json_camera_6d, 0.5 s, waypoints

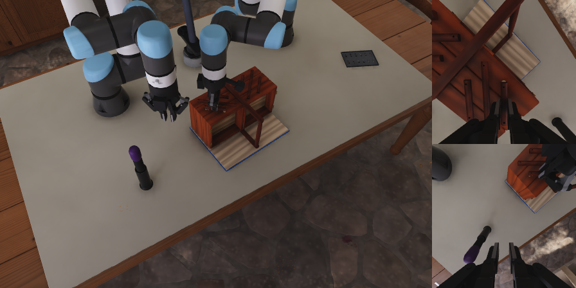R -138 -87 1012, 0 55 84, 99 13 -9, 17. L -4 -139 1190, 1 55 83, -17 82 -54, 10. Camera 1119, 0 -55 -83
{"right": {"position": [-0.138, -0.087, 1.012], "rotation": [0.155, -0.825, 0.543, 0.988, 0.130, -0.085], "gripper": 0.017}, "left": {"position": [-0.004, -0.139, 1.190], "rotation": [0.986, 0.131, -0.102, -0.165, 0.823, -0.543], "gripper": 0.010}}

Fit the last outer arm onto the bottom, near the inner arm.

{"right": {"position": [-0.138, -0.087, 1.012], "rotation": [0.155, -0.826, 0.543, 0.988, 0.129, -0.085], "gripper": 0.017}, "left": {"position": [-0.003, -0.135, 1.195], "rotation": [0.986, 0.135, -0.095, -0.165, 0.822, -0.544], "gripper": 0.000}}
